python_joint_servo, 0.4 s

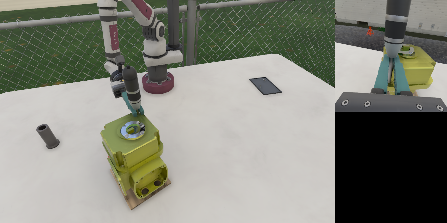R joints 42 36 135 95 91 -19, 438 -131 206, 96 23 -15, 23 -97 -1, 10. Camera 866 -125 561, -74 15 -65, 22 97 -4
arm.servo_j([0.736, 0.633, 2.351, 1.663, 1.585, -0.324])
arm.gripper.move(0.010)

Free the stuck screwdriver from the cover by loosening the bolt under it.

arm.servo_j([0.774, 0.651, 2.277, 1.524, 1.578, -0.267])
arm.gripper.move(0.000)
